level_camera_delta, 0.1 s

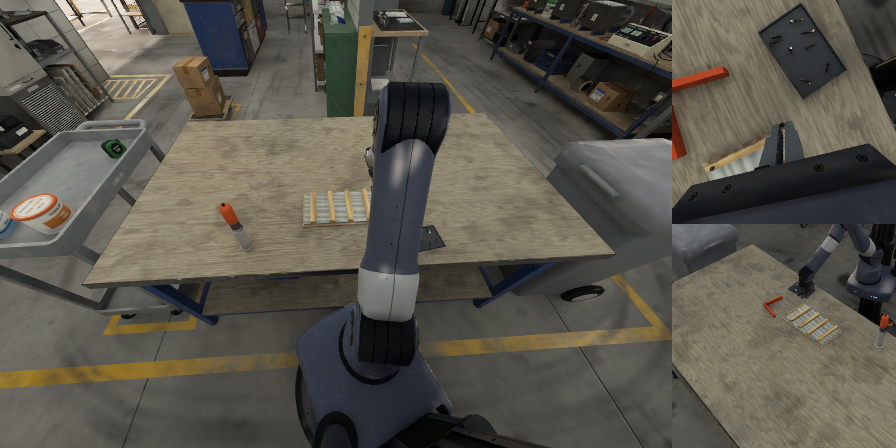R 194 619 532, 30 95 -12, -10 -9 -99, 6. Base. Camera 688, 0 80 60, 100 0 0

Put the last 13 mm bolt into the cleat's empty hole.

R486503511511487481494 B500500500
